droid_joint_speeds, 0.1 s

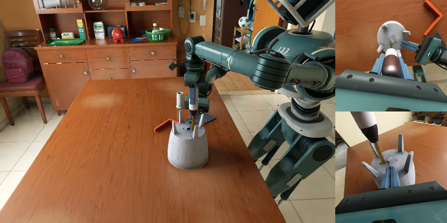R joints 49 31 -71 104 -123 28 -1, 473 71 155, 36 84 -40, 92 -39 0, 2. L joints 108 33 -97 93 -74 92 38, 473 131 290, -1 0 -100, -38 -93 1, 36. Torso joints 388. Base. Camera 595 1004 716, -2 -88 -48, -100 3 -3

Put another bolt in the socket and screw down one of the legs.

[0.00, 0.00, 0.00, 0.00, 0.00, 0.00, 0.00, 1.00, 0.01, 0.01, 0.01, 0.01, 0.01, 0.01, 0.00, 1.00, 0.000, 0.000, 0.000, 0.00]
